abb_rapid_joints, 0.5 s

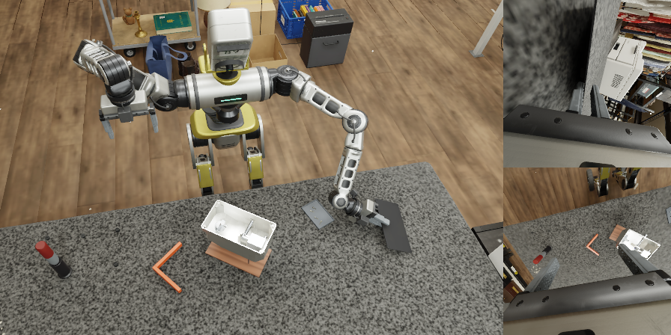R joints -9 139 39 82 -41 113 -156, 344 -315 518, 0 1 -100, 0 100 1, 110. L joints 85 44 -135 77 -152 75 -134, 538 503 44, 42 81 -40, 18 36 92, 15. Torso joints 378. Base. Camera 1125 -171 1316, -59 15 -79, 21 98 3
T_ROB_R: MoveAbsJ [-9.2,138.9,39.5,81.5,-41.1,113.3,-155.8], vmax, fine, tool0;
T_ROB_R: g_MoveTo 110.0;
T_ROB_L: MoveAbsJ [85.1,44.0,-134.6,77.3,-152.1,75.3,-134.2], vmax, fine, tool0;
T_ROB_L: g_MoveTo 14.6;
Set_torso [378.5];
Set_base [0.0,0.0,0.0];

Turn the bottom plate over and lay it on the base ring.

T_ROB_R: MoveAbsJ [-9.1,138.7,39.4,81.6,-41.1,113.3,-155.8], vmax, fine, tool0;
T_ROB_L: MoveAbsJ [86.7,44.9,-134.6,78.7,-151.8,75.8,-135.3], vmax, fine, tool0;
T_ROB_L: g_MoveTo 0.0;
